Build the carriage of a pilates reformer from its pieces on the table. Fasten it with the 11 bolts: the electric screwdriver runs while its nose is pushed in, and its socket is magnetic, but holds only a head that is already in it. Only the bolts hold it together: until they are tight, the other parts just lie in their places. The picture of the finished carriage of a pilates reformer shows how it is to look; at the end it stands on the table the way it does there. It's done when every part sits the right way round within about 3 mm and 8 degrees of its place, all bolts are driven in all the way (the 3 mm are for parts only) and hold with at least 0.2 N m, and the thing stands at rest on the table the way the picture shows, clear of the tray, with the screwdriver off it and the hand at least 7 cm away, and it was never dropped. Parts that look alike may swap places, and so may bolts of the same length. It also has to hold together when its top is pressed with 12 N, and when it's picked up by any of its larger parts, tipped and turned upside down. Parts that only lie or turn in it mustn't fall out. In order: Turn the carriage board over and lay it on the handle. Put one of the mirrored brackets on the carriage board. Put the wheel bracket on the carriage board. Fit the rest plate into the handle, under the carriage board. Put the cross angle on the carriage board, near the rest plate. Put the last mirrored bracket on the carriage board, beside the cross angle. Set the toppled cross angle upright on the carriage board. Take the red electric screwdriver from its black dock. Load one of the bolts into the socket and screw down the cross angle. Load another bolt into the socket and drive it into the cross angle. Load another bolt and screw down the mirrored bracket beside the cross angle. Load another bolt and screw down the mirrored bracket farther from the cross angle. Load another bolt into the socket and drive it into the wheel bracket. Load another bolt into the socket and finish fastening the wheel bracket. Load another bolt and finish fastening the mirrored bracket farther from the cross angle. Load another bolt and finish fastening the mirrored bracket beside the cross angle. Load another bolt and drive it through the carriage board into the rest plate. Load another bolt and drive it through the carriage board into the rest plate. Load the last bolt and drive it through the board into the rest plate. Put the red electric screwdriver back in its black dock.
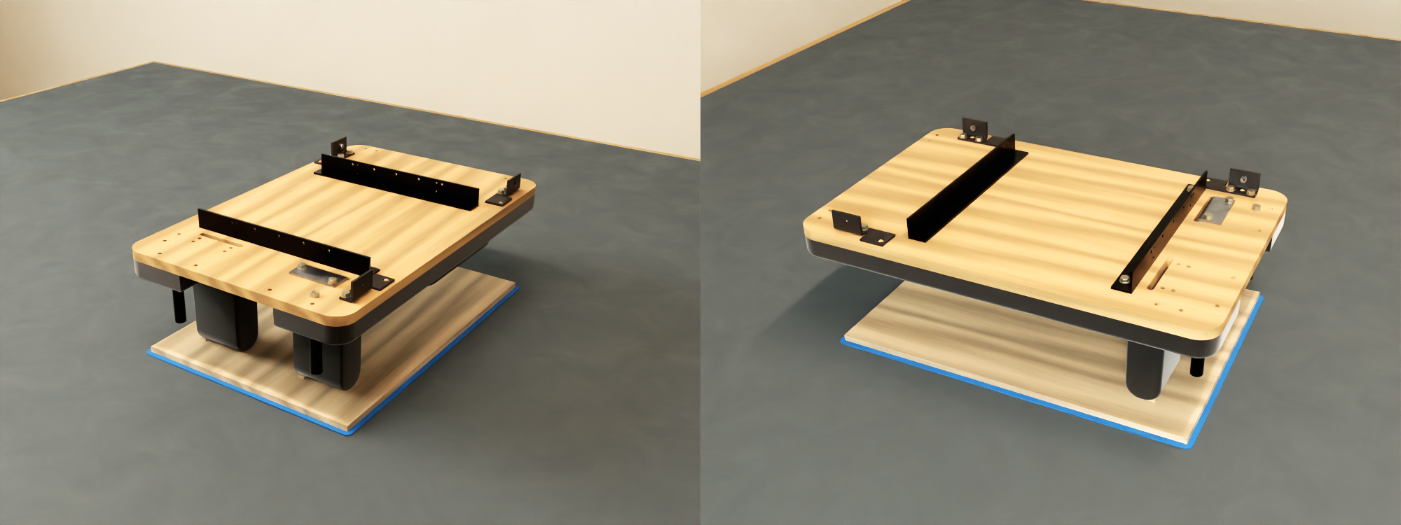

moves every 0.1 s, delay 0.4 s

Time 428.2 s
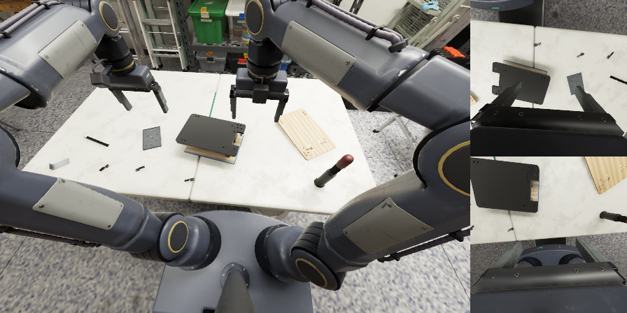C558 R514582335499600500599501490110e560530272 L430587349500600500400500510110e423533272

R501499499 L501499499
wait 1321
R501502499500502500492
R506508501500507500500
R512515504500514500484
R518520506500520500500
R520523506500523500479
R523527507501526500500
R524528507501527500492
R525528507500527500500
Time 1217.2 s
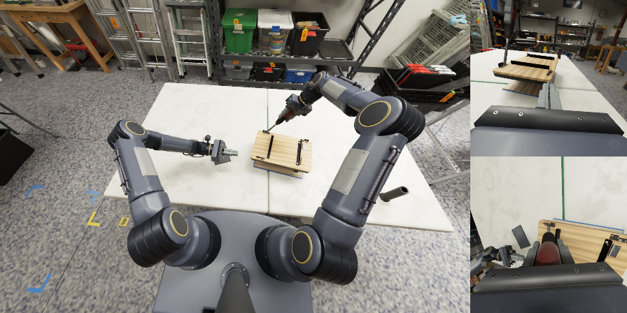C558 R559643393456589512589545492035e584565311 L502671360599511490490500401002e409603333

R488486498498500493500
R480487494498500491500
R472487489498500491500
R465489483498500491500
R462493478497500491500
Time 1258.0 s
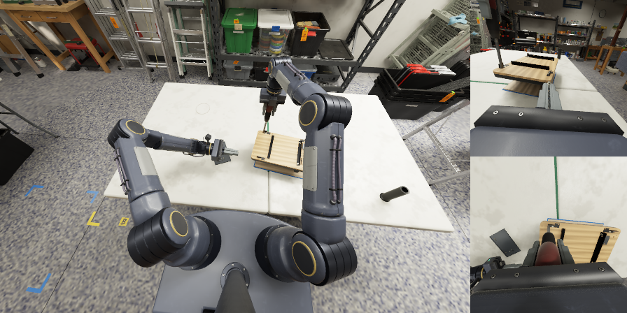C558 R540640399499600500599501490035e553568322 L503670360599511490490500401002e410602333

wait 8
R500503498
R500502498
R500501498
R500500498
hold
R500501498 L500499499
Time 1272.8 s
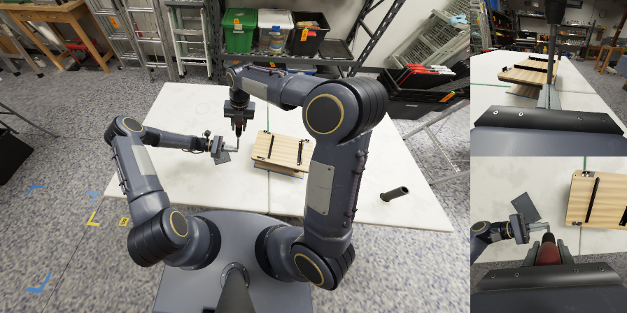C558 R502627362499600499599500489035e541544299 L503666362599511490490500401001e410598332

hold
hold
R502498499 L497501499501500501500
R504498499 L490500499502501501500
R511498497 L486500499506504502500
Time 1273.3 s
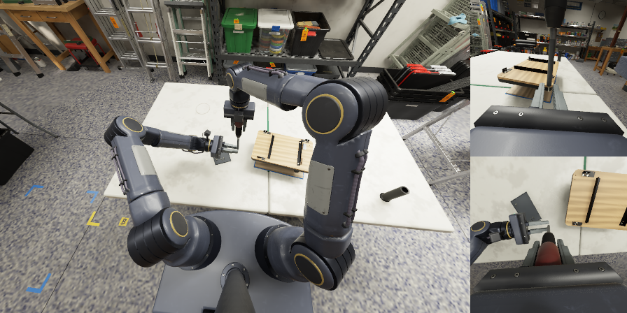C558 R502628362499600499599500489035e541544299 L503665362599510490490500401016e410599332

R522498495 L487502499512507503500
R533497493 L490505498518511505500
R542497492 L494507498524514506500
R543500492 L496509498528517507500
R538504494501500500500 L497510498530519507500
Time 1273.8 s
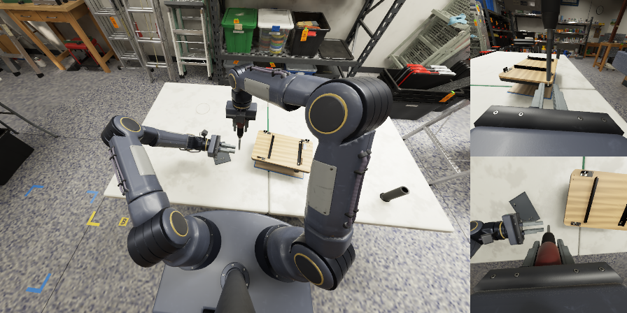C558 R505628362499600499599500489035e542543298 L498665362598513487486506401016e409597331

R527508496 L497510497530520506500
R516510498 L497510497530521505500
R507508499 L496510498529522504500
L496509499528523503500
L496508499526523502500
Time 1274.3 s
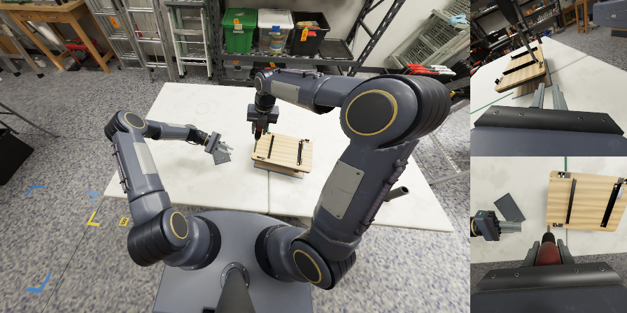C558 R523629359499600500599501489035e553539293 L495670362591531472460542418016e413594333

L496508500526524502500
L496508500525525501500
L495507500525527501500
L495507500524527501500
L496507500523527500500
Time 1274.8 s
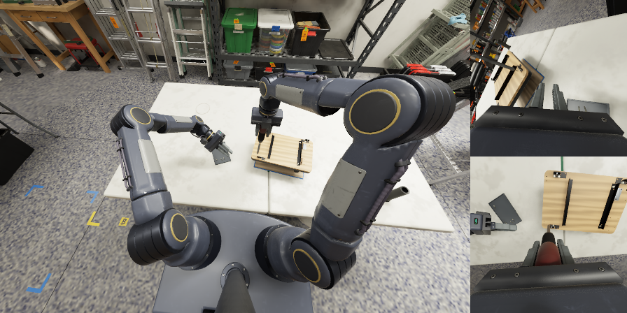C558 R528632359499600500599501489035e555539293 L493675361572557460432570477016e420590335

L496508500522528500500
L496508500521529500500e506497502
L496507500520530500500
L496507500519530500500
L496507500518530500500
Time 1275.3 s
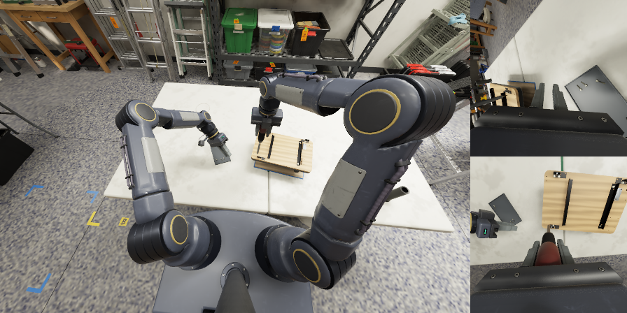C558 R528632359499600500599501489035e555539293 L490680362553574459435567537016e425586336

L497507501518531500500
L497507501517532500500
L497506502516532500500
L496506502515533501503
L496506502515533501500
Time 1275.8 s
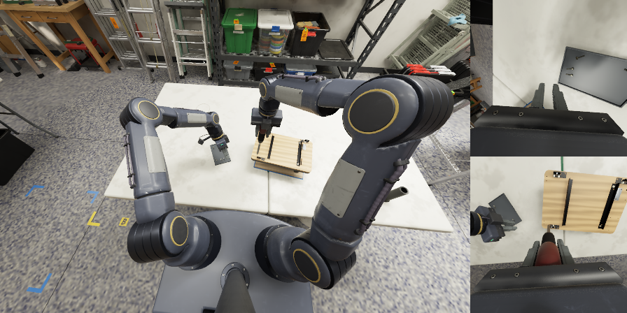C558 R528633359499600500599501489035e555540293 L488685362532588465471544585016e429584336

L496506502514533501496
L496506503512533502500
L496506504512533503491
L497506503511533503500
L497505503510530503500
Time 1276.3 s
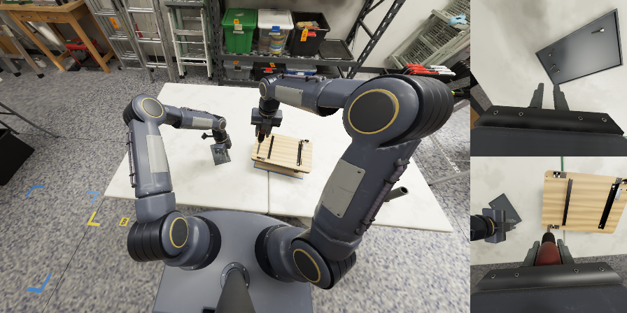C558 R528633359499600500599501489035e555540293 L486689364513597480533515593019e433582336

L499504502509525502500
L499502500506517501500
L499500499503507501500
hold
L500499500
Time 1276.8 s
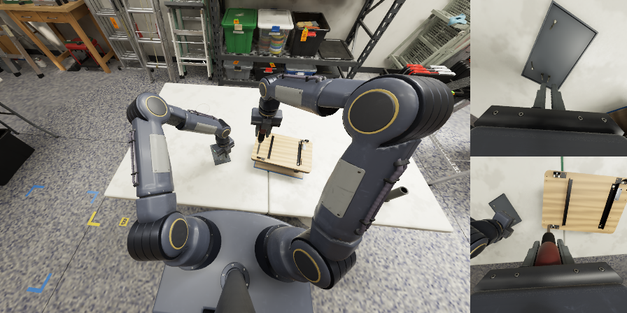C558 R527633359499600500599501489035e555540293 L484692366502600494577502564010e436580336

L500499500500500500500
hold
hold
hold
hold
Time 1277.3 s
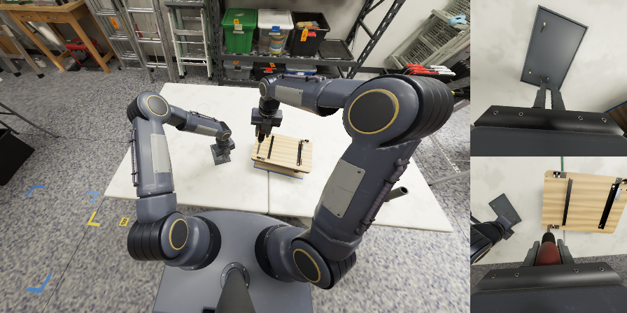C558 R527633359499600500599501489035e555540293 L484693367500600500586500552010e437579336

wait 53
R501500498 L500501499
R502502496 L500505498
R503504495 L500509498
R502504495 L500511499
R501502497 L500511499
R500501499 L500508500
R500501499 L500505500
hold
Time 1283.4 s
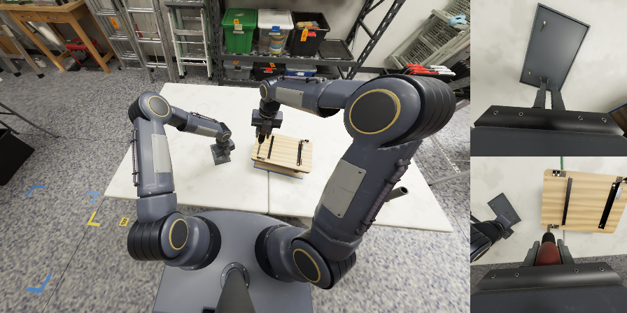C558 R528635358499600500599501489035e555540293 L484695366500600500586500552010e438580337

R501500499 L499500499
R501500499
R500501499
hold
R500502499 L500499499500500500490
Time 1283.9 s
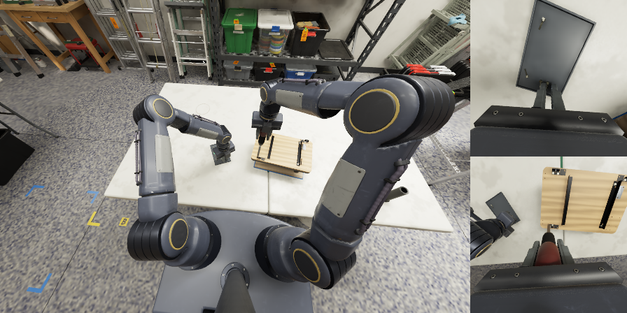C558 R528636357499600500599501489035e555540293 L484699367500600500586500552010e438583338

hold
hold
hold
R500498498
hold
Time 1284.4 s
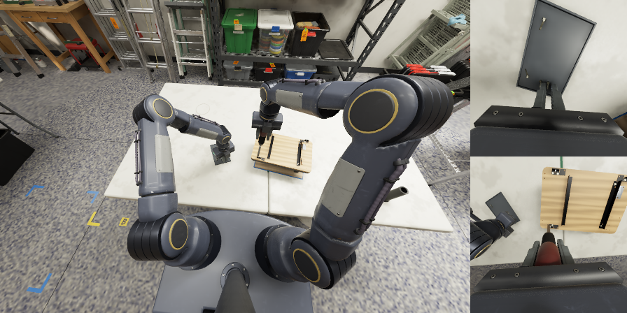C558 R528636358499600500599501489035e555540294 L484699367500600500586500552010e438583338

hold
hold
hold
hold
hold
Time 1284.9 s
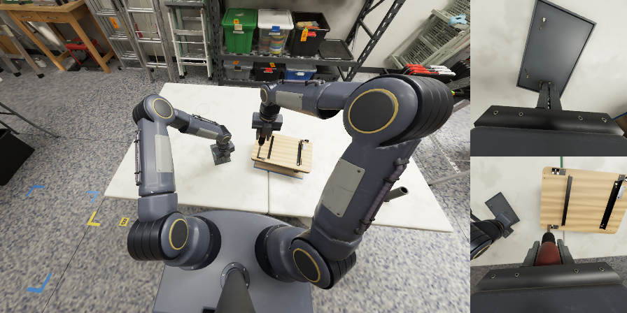C558 R529637358499600500599501489035e555540294 L484699367500600500586500552002e438583338

hold
R500500499
R500503499
R500504499
R500503499
hold
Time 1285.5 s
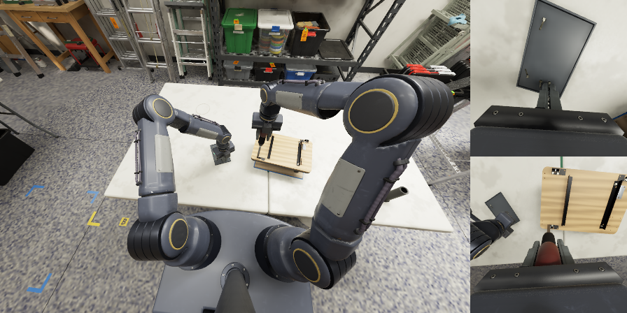C558 R529637358499600500599501489035e555540294 L484699367500600500586500552002e438583338

hold
hold
hold
hold
R501502498
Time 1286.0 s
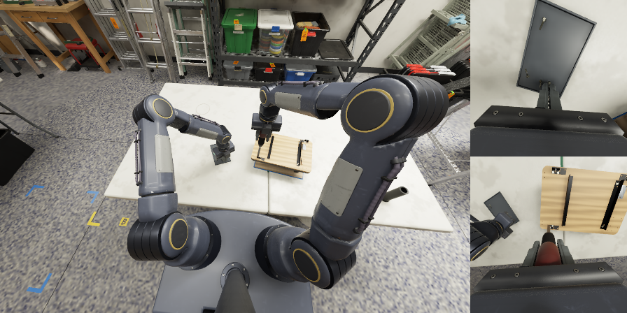C558 R528639358499600500599501489035e555540295 L484699367500600500586500552002e438583338

R501503499
hold
R500502499
hold
R500503498
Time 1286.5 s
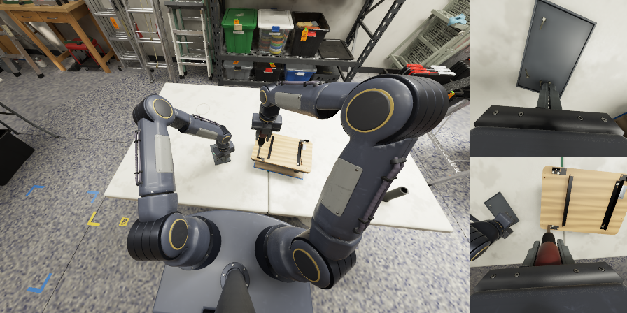C558 R528639358499600500599501489035e555540295 L484699367500600500586500552002e438583338

hold
hold
R501503498
hold
hold
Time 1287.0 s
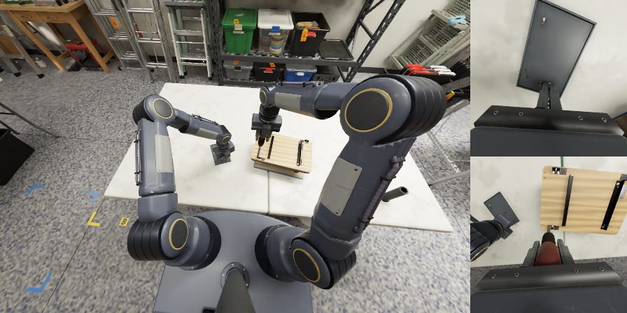C558 R528639358499600500599501489035e555541295 L484699367500600500586500552002e438583338

hold
R501503499
R500503499
hold
hold
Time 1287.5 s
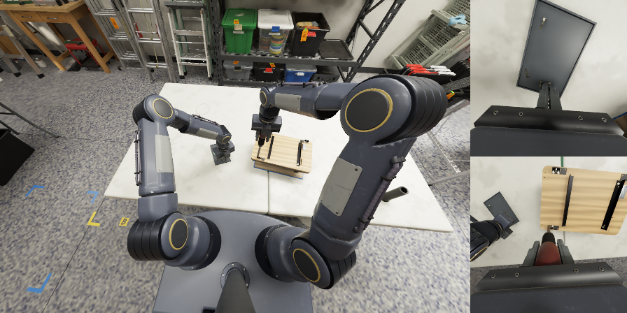C558 R529640358499600501599501489035e555541295 L484699367500600500586500552002e438583338

hold
hold
hold
hold
R501503498 L500497499
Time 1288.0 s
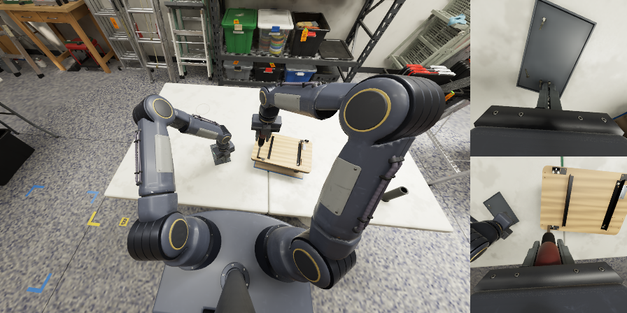C558 R528640358499600500599501489035e555541295 L484699367500600500586500552002e438583338

L500491499500498500500e495499498
L501485499498495500500
L501484498496488499500
R500503498 L501485497494481498500
L502489495491474497500
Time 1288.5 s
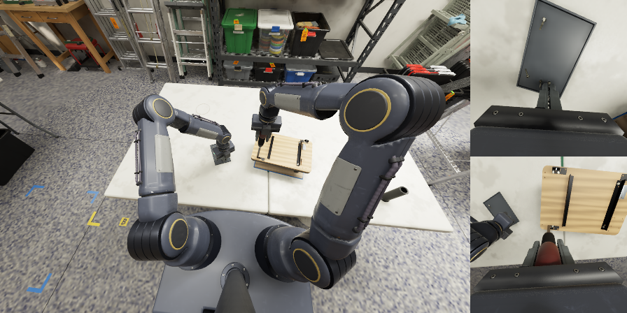C558 R528640358499600500599501489035e555541295 L484699367500600500586500552002e438583338

L504492496489469497500
L504493496488466498500
L503493496488466498500
L503493496487467498500
L504492496486467498500
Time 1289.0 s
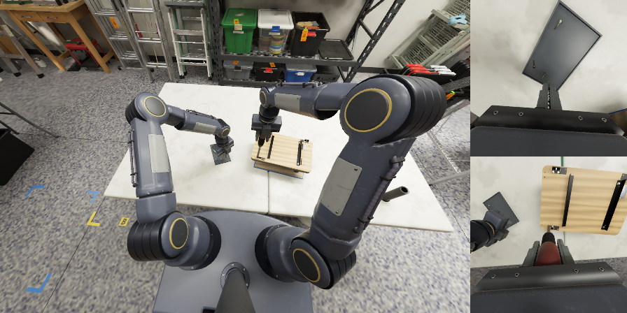C558 R528640358499600501599501489035e555541295 L484691366504600492569503572002e435580336

L504493496485467499500
R501503498 L504493497485468500500
L505492497484468500500
L504492497483469500500
L504492498482470500500
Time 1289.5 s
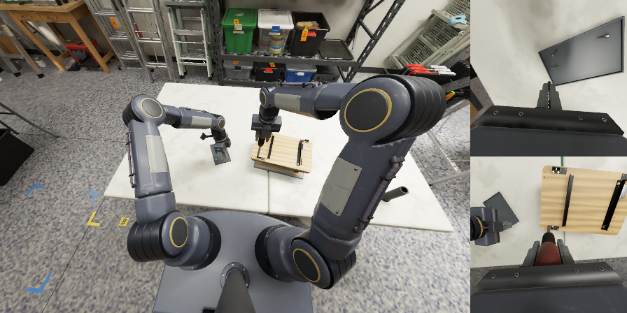C558 R528640358499600501599501489035e555541295 L486688364518595475514523596002e432582336

R500504499 L505492498482470500500
L505492498481470500500
R501503499 L505492498480471500500
R501503498 L505491498479472500500
L505490497478472500500
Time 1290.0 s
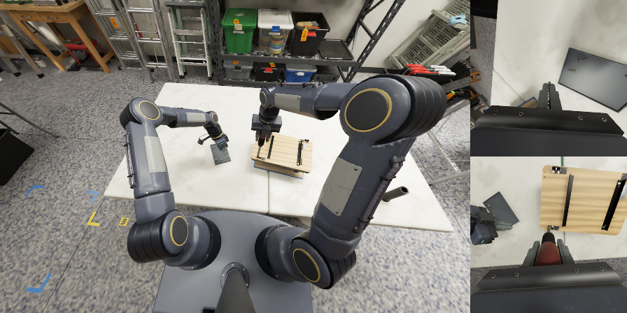C558 R528640358499600501599501489035e555541295 L488684363537585463461550577002e428585337

L505490497477473500500
L504490498476474500500
L505490499475474499500
L505490499475475499500
L505490499474476498500
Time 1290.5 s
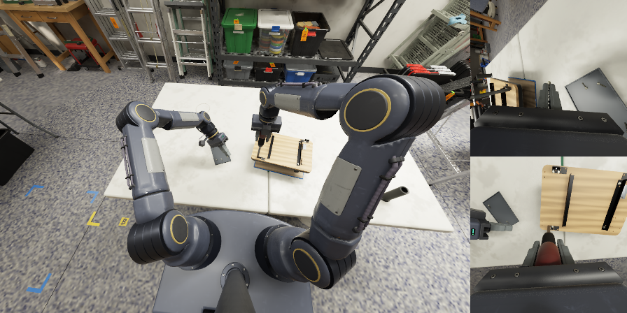C558 R528640358499600500599501489035e555541295 L491679362558570459432569523002e424588336

L505490499473477497500
L505491499473478496500
L506492499472479496500
L509494499471480495500
L512496497471481494500e488517498
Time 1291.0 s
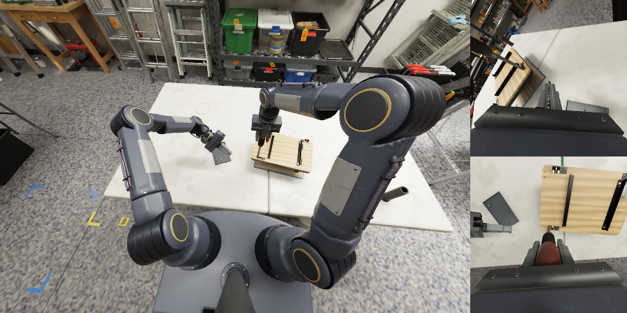C558 R529640358499600500599501489035e555541295 L493675362576553462435567464002e419591335

R501503499 L514497497471482493500
L514498496473484493500
R501504498 L513500496477486494500
L510500497483489495500
hold
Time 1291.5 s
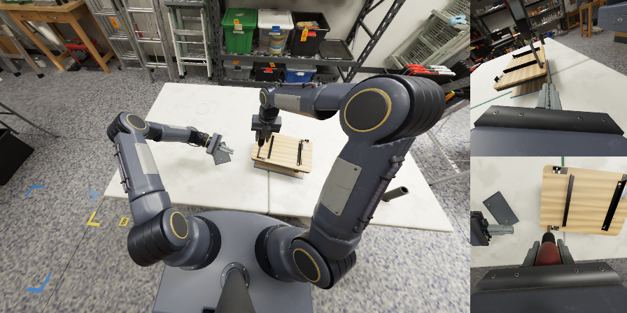C558 R529640358499600500599501489035e555541295 L497671362593526475467533411002e413597334

L502499499498499499500
L500499499500500500500
R501504499
hold
hold
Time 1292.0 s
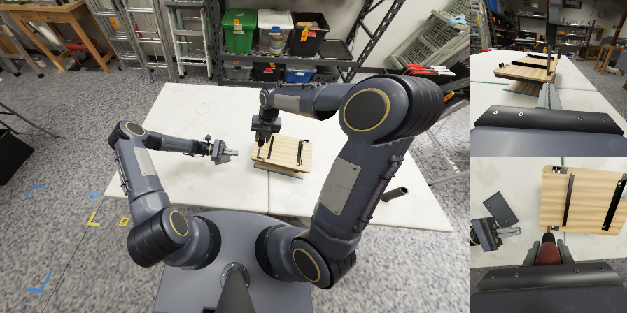C558 R529641358499600501599501489035e555541296 L503671360599510490490500401002e409604333

R501503498
R501501498
R499498499499500498500
R490499502497500491500
R481501504495500484500
